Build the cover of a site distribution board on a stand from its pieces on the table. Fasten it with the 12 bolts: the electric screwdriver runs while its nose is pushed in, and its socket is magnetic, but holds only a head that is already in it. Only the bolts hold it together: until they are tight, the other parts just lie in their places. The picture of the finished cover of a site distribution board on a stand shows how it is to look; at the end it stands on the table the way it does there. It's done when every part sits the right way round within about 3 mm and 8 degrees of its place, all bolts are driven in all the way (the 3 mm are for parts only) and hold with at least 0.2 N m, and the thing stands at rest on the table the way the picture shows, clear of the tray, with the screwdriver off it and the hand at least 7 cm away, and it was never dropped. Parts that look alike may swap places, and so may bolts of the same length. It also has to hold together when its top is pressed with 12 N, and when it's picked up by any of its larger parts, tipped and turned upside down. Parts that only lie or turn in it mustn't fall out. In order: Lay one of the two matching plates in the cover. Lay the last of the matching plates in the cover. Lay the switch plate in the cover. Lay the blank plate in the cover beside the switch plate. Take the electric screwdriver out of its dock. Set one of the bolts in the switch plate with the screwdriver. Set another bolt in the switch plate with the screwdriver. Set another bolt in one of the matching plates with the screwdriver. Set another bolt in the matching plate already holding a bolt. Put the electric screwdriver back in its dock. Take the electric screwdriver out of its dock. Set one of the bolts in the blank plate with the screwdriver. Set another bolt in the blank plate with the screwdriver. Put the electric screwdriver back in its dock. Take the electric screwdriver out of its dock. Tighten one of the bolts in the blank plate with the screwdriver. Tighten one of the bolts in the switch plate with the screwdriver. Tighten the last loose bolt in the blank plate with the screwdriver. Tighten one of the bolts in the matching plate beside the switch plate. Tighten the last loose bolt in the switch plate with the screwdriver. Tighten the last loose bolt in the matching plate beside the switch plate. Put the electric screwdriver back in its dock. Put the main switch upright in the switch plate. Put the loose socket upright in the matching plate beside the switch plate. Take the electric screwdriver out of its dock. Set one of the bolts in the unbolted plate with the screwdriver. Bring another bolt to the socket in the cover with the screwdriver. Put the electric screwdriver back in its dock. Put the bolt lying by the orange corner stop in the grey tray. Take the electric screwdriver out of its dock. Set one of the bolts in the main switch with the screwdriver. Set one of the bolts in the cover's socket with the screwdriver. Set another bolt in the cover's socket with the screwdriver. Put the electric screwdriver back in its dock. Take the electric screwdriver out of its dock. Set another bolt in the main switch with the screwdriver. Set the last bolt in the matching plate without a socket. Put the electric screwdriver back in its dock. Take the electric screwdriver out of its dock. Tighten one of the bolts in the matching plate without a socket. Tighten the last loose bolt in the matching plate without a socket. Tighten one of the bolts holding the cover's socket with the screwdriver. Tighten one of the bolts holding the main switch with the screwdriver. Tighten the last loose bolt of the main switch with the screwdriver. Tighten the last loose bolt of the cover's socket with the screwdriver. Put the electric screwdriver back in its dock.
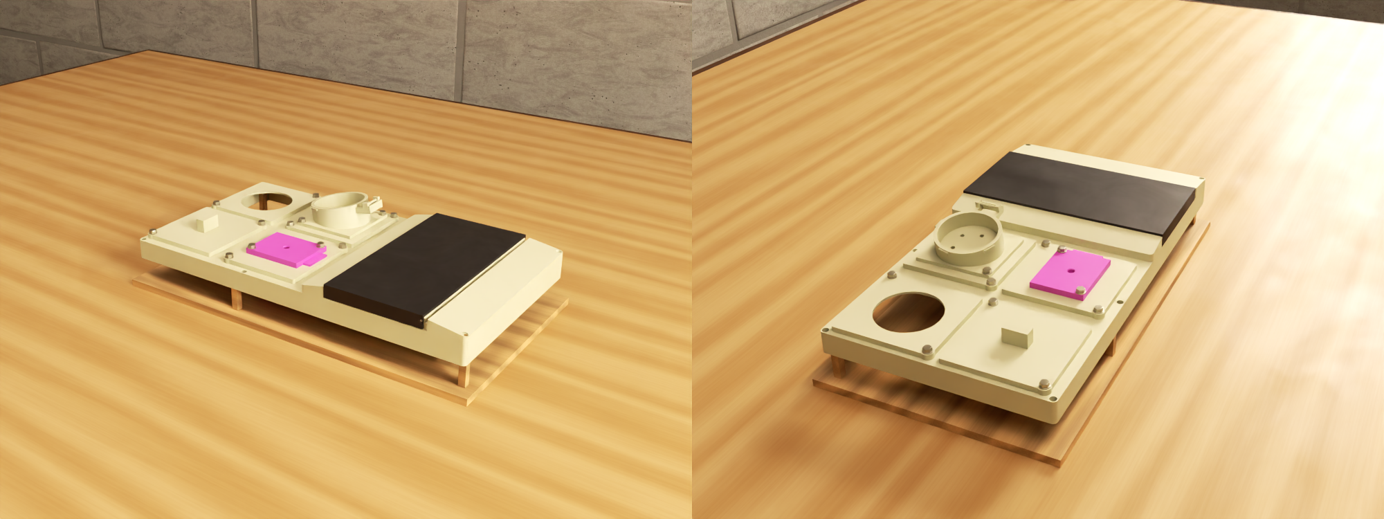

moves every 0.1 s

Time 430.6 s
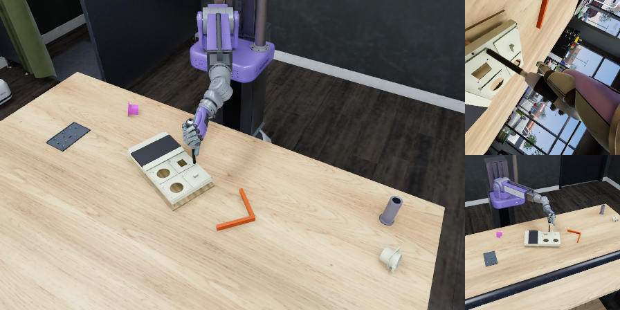C545 R455710476409531473532515407000t565596579i521542586m505534580r489533577l472538572e489687540

R500499501
R498499501500500499500
R493500503498500495500
R488501505497500490500
